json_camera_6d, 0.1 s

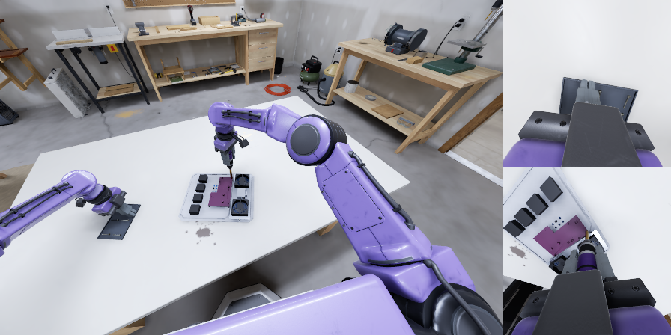R -95 -36 709, 0 65 76, 45 -68 59, 32. L -497 187 690, 28 64 72, -4 75 -66, 2. Base. Camera 661, 0 -66 -75
{"right": {"position": [-0.095, -0.036, 0.709], "rotation": [-0.895, -0.340, 0.290, 0.447, -0.675, 0.587], "gripper": 0.032}, "left": {"position": [-0.497, 0.187, 0.690], "rotation": [0.961, -0.152, -0.233, -0.040, 0.754, -0.656], "gripper": 0.002}, "base": [0.000, 0.000, 0.000]}

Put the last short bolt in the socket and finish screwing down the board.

{"right": {"position": [-0.095, -0.032, 0.713], "rotation": [-0.895, -0.337, 0.294, 0.447, -0.674, 0.588], "gripper": 0.000}, "left": {"position": [-0.497, 0.187, 0.692], "rotation": [0.961, -0.154, -0.232, -0.040, 0.748, -0.662], "gripper": 0.004}, "base": [0.000, 0.000, 0.000]}
